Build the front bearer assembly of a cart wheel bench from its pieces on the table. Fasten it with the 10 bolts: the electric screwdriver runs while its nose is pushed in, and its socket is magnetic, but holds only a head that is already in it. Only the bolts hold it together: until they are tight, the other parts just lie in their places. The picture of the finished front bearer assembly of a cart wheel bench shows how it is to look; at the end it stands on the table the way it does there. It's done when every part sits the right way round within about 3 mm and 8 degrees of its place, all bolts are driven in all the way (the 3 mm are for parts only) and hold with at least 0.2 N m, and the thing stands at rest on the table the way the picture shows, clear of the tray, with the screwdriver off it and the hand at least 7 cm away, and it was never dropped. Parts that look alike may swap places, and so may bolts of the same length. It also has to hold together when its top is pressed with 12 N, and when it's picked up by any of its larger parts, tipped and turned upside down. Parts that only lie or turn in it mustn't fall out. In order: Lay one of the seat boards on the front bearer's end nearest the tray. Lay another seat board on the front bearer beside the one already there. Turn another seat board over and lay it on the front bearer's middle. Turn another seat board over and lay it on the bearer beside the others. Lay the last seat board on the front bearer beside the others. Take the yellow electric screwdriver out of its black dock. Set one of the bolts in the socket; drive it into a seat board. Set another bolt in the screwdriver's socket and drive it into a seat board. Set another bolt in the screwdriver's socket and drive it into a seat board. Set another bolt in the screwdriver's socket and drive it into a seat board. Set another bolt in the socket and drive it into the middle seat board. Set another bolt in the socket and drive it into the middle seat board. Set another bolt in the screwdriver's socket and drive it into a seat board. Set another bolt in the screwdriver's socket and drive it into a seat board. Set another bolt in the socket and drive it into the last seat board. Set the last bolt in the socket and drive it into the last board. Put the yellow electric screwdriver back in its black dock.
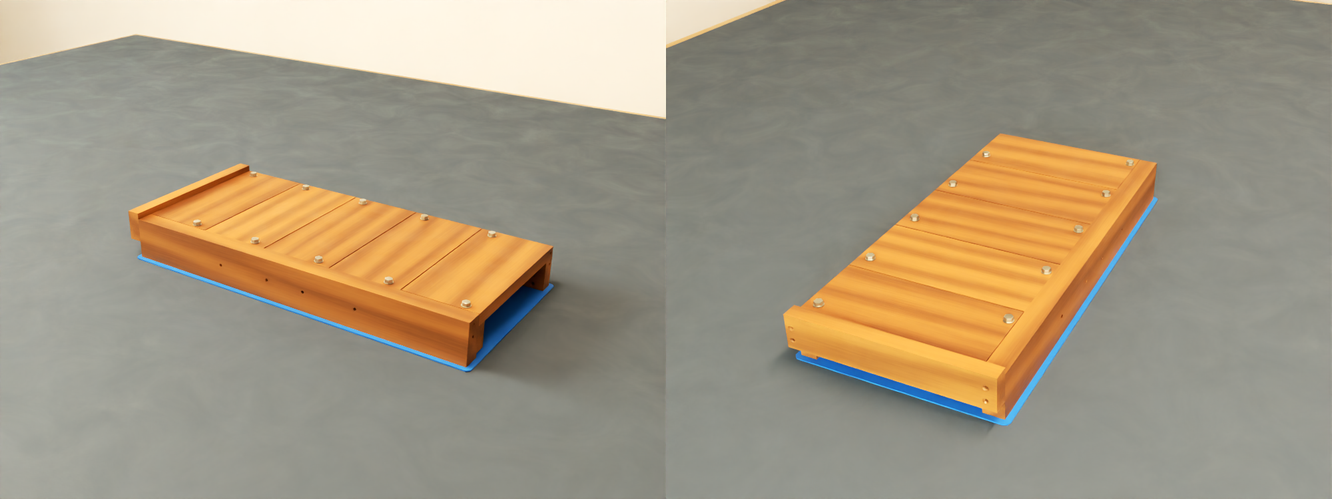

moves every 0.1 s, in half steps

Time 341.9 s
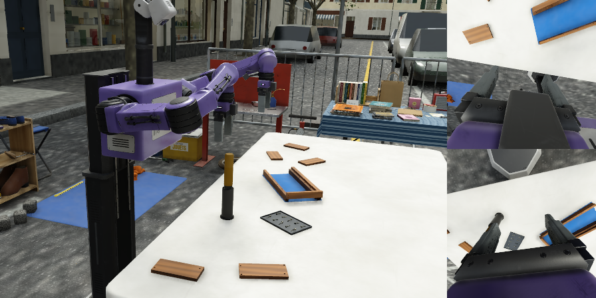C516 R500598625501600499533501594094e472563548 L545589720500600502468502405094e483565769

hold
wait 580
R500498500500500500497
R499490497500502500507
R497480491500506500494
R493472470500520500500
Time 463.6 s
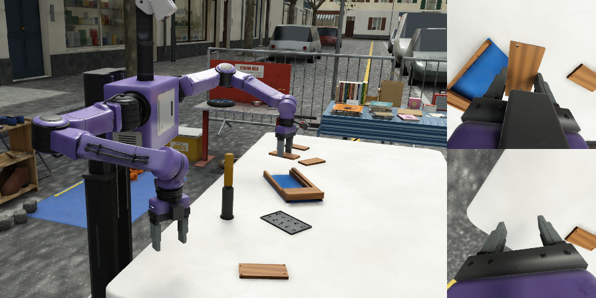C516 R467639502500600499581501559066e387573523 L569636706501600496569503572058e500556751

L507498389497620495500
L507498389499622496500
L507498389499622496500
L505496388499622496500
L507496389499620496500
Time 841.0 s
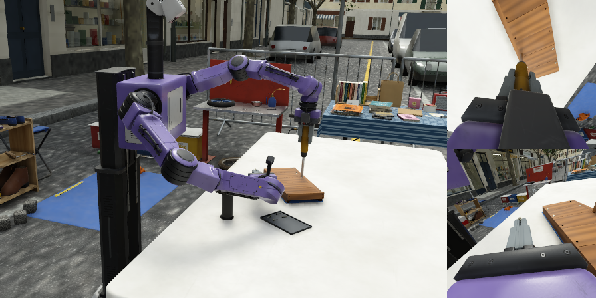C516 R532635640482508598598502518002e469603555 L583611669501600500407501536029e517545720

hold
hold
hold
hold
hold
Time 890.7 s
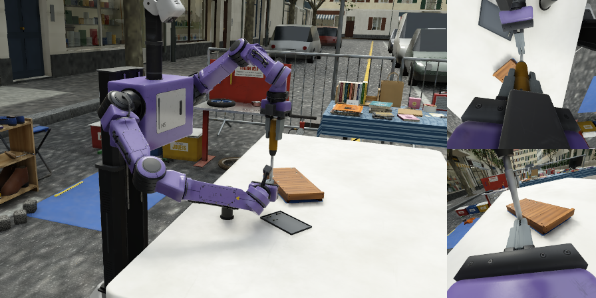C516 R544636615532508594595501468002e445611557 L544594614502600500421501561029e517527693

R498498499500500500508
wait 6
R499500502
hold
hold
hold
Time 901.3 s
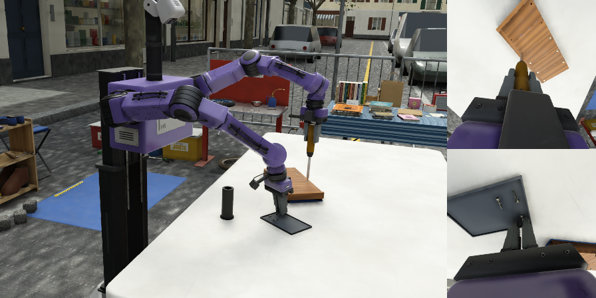C516 R553655595521597512446502584003e472559572 L586606655501600500421501561029e529539715

L498506499
R498508499 L500506500
hold
L503502499
R496508499 L501500498
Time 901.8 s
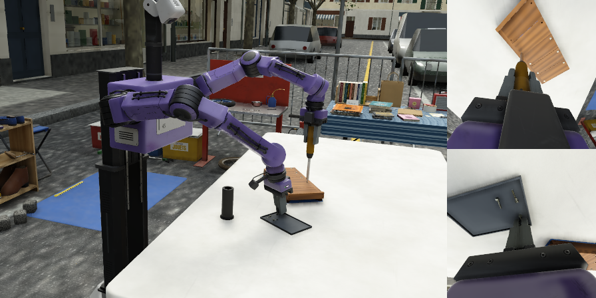C516 R553655596522597512446502584003e472558572 L586608655501600500421501561029e529540715

R494508498499500502500
R492510498499500504500
R491510495495500509500
R492510498491500514500
R496504499487500519500
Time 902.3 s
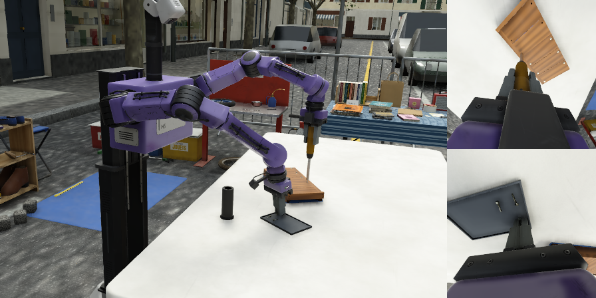C516 R552656595517598508446502584003e473559574 L586608654501600500421501561029e529540715

R496506501486500523500
R498504499487500521500
R500504500489500515500
R500504500493500508500
hold
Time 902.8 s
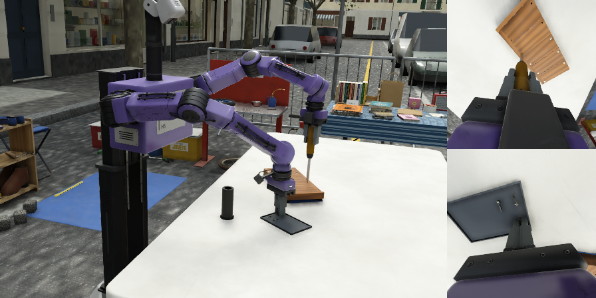C516 R552657595504600500446502584003e477562582 L586608654501600500421501561029e529540715

hold
R500502500500500500500 L500498500
R500502500500500500495
hold
hold
hold
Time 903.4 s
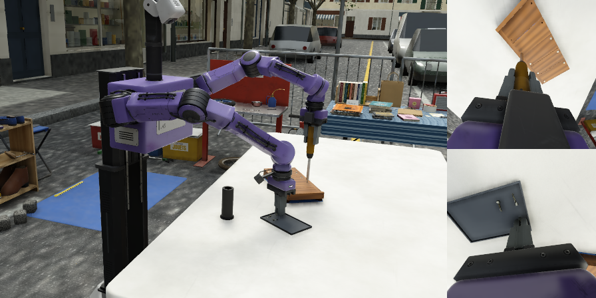C516 R552657595504600500446502584002e477562582 L586608655501600500421501561029e529540715

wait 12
R500498500
R501492498 L500500500
R501480498 L500502500
R500464500500498500500 L498506499
R499454502503492499500 L497510501
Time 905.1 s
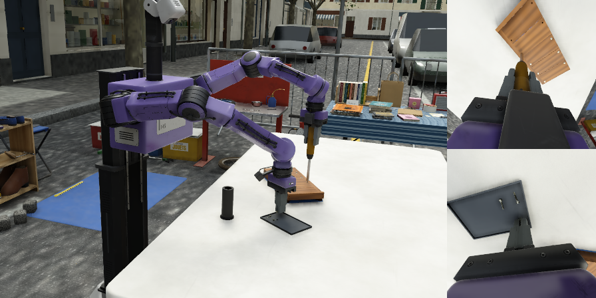C516 R552653595504600500445502584002e477560582 L586609654501600500421501561029e529540715

R498450506508480496500 L498512499
R498456508513464492500 L498512499
R496468513519442487500 L498514499
R497478516523424480500 L499516497
R496486518525410475500 L501514498
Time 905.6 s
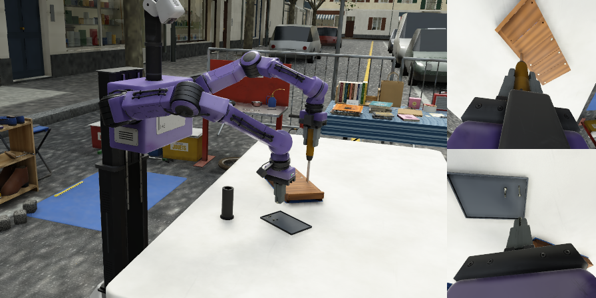C516 R551646597510598514418500558002e473556575 L586610654502600500421501561029e529540715

R496492518526404466500
R496494520526402460500
R495494522523404455500
R496492520521406450500
R496492520520408446500
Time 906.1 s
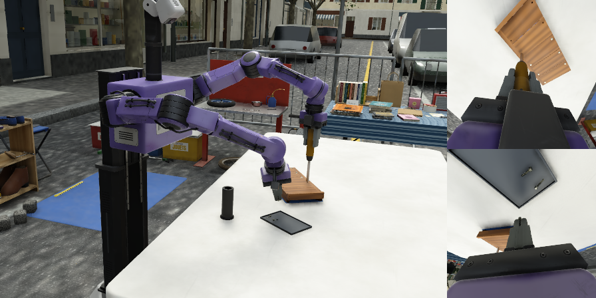C516 R550644602518589541403524492002e465563561 L586610654502600501421501561029e530540715

R496492520518410439500 L502510501
R496492518517414434500
R494490517515418429500 L500512500
R494488517514422425500
R494488517512426420500
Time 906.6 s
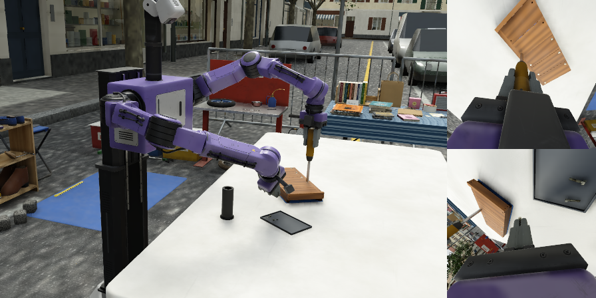C516 R548642606525572565447566447002e458576552 L586610654502600500421501561029e530541715

R496490518510430417500
R496490518510434413500
R494490517508438410500 L500512500
R492490516508444406500 L499512502
R493488515507450403500
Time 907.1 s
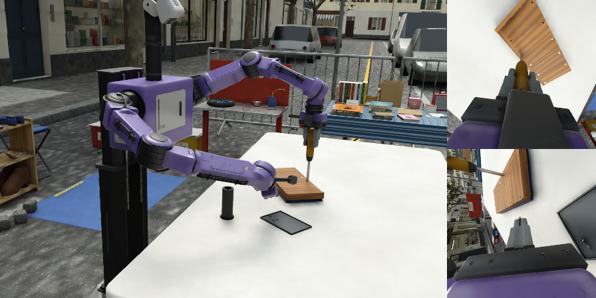C516 R546640610530549582525579444002e451590550 L586611654502600500421501561029e530541715

R495488515506456399500 L500512500
R495488515505460396500
R495490515503466396500
R493490515505472396500
R494490513505478403500
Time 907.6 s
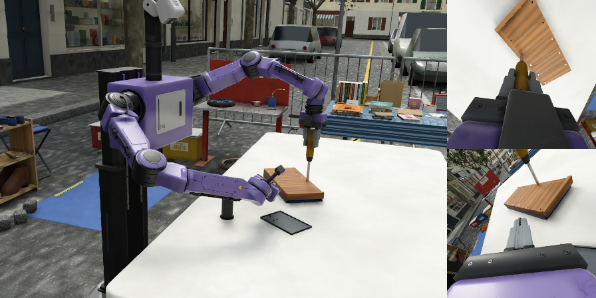C516 R545637613532522592585537462002e446604552 L586611654502600500421501561029e530541715

R495490509503484415500 L500512500
R498492506502490435500
R498496506502494456500
R499500502501498477500
hold
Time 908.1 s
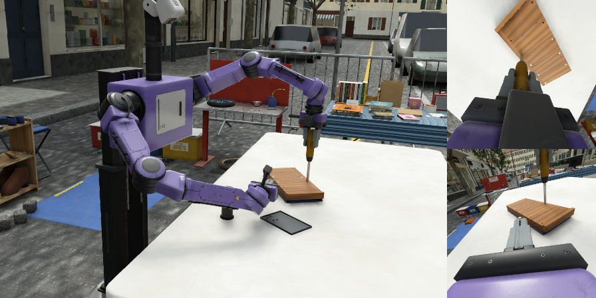C516 R544636614532508594595502468002e445611556 L586611654502600500421501561029e530541715

R502500501 L500512500
hold
hold
hold
hold
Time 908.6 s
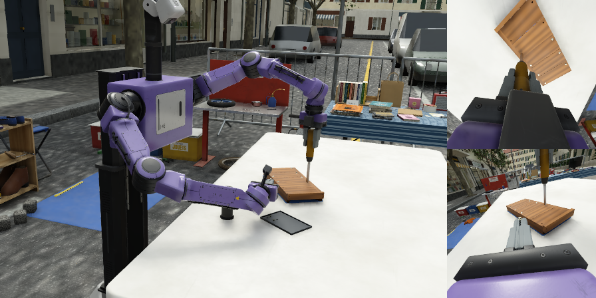C516 R544636614532508594595501468002e445611556 L586611654502600500421501561029e530541715

L500512500
hold
hold
hold
hold
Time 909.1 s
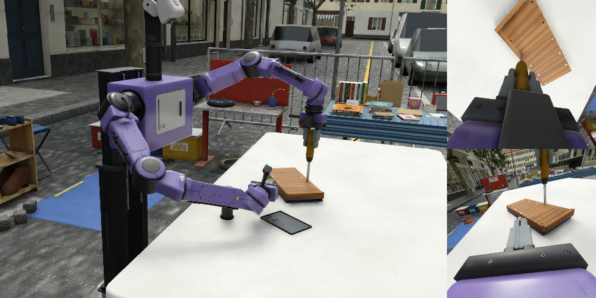C516 R544636614532508594595501468002e445611556 L586611654502600500421501561029e530541715

L500512500
hold
hold
hold
L502512501
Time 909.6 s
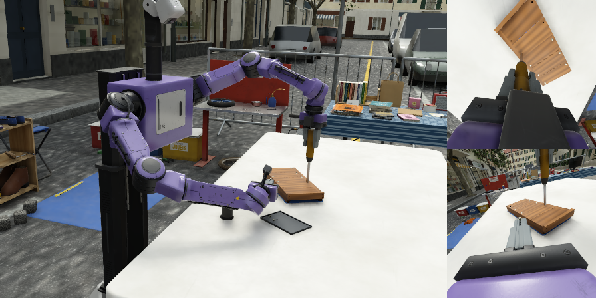C516 R544636614532508594595501468002e445611556 L586611654502600500421501561029e530541715

hold
hold
L500512500
L500514500
hold
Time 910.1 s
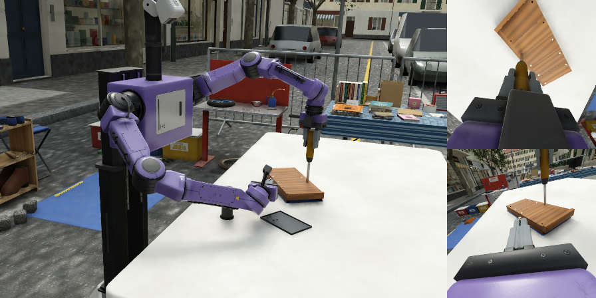C516 R544636614532508594595501468002e445611556 L586612654502600500421501561029e530541715

hold
hold
hold
hold
hold
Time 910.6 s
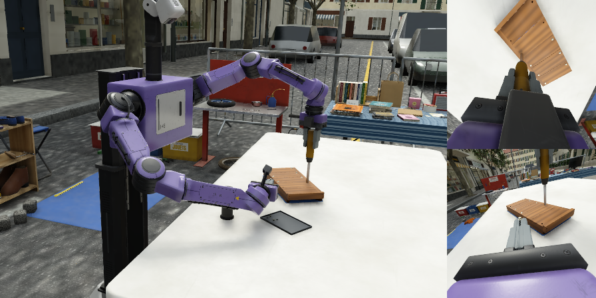C516 R544636614532508594595501468002e445611556 L586612654502600500421501561029e530541715

hold
L500512500
hold
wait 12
L500510500
L500506500
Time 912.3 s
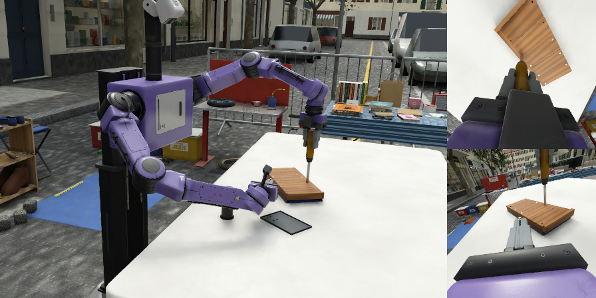C516 R544636614532508594595501468002e445611556 L586612654502600500421501561030e530541715

L500498500
L500486500
L500472500
L497456495
L486436485
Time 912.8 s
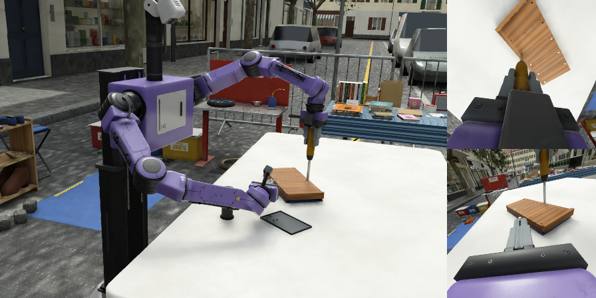C516 R545636614532508594595502468002e445611556 L586608654501600500421501561030e529539715

L470434469
L451440450e483472482
L437450435
L426456425
L417458420
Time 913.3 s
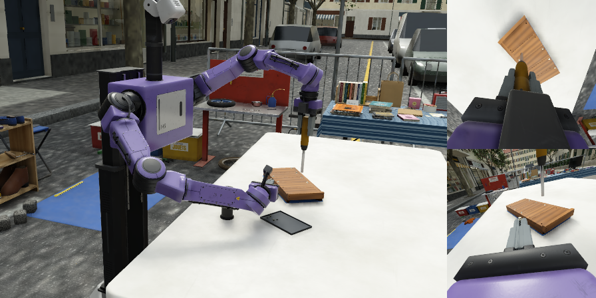C516 R544636614532508594595502468002e445611556 L576596644502600500421501561030e525533711

L414458417
L410460416
L412460416
L416464417e472482451
L424470424
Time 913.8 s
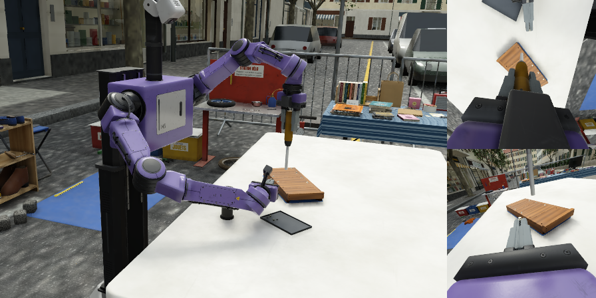C516 R544636614532508594595502468002e445611556 L558588626502600500421501561030e518527700

L430484433
L443500448
L456512460
L471516474
L480514483
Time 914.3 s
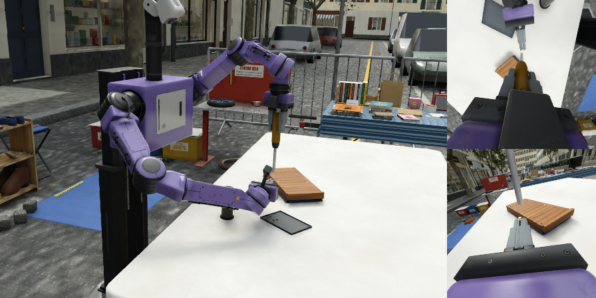C516 R544636614532508594595502468002e445611556 L546588615502600500421501561030e515526693

hold
hold
hold
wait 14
L498500499
L498502499
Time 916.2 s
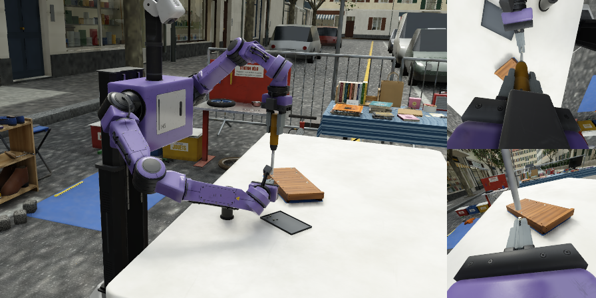C516 R544636614532508594595502468002e445611556 L545589614501600500421501561030e514526692

L498506499
L497510501
L497516501
L497516501
L497516501
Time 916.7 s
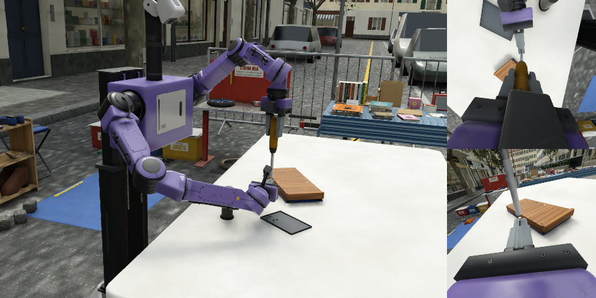C516 R544636614532508594595502468002e445611556 L544592614501600500421501561030e515527692

L497514501
L497512501
L500510500
L500510500
L500510500
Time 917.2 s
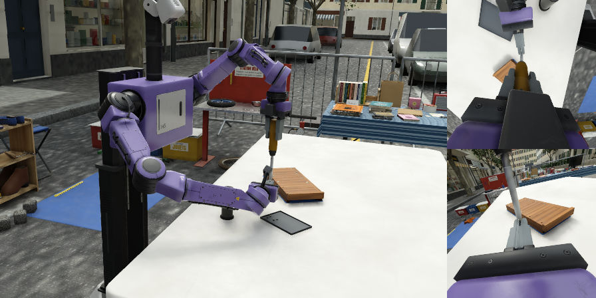C516 R544637614532509594595502468002e445611556 L544594614501600500421501561030e515527692

L500510500
L500510500
hold
L498506499
L497502501
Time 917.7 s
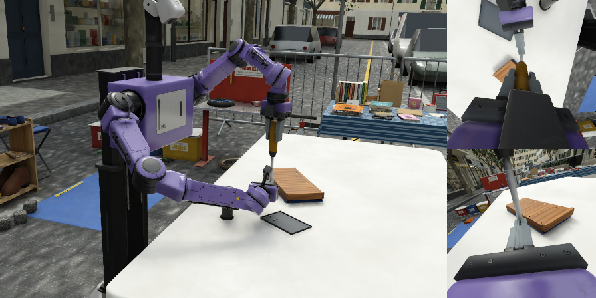C516 R544636614532509594595502468001e445611556 L544595614502600501421501561030e515527692

L497500501
L498498499
L498498499
L498496499
hold
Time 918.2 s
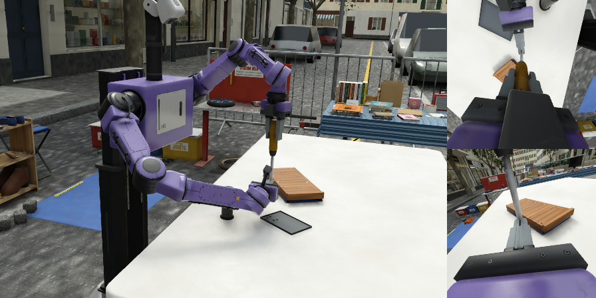C516 R544636614532508594595502468002e445611556 L544594614502600500421501561030e515527692

hold
hold
hold
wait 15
R499498502500500500514
R499498502500500500508
